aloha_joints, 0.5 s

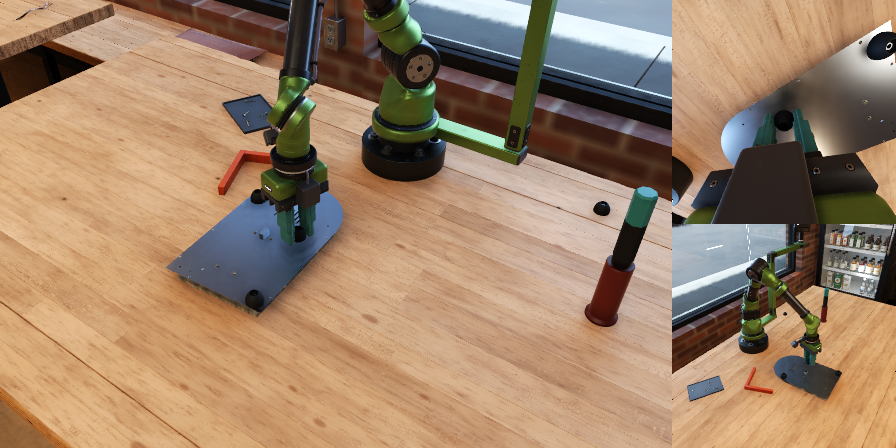R joints 35 28 43 119 -42 50 -60, 360 11 56, 1 0 -100, 96 -29 1, 27. Camera 968 527 720, -63 -45 -63, -58 81 0
[0.612, 0.485, 0.758, 2.076, -0.727, 0.881, -1.051, 0.29]

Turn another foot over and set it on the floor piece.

[0.662, 0.291, 0.807, 2.297, -0.553, 0.779, -0.862, 0.00]
